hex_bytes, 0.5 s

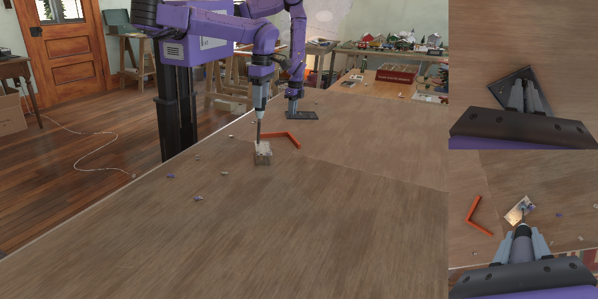R 116 313 973, 0 100 -1, -54 -1 -84, 34. L 329 509 1432, 0 100 0, 66 0 76, 10. Base. Camera 524, 0 45 89, 100 0 0

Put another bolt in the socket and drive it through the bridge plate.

800800800800800800BD87FC7FF800800800800FFF800800800
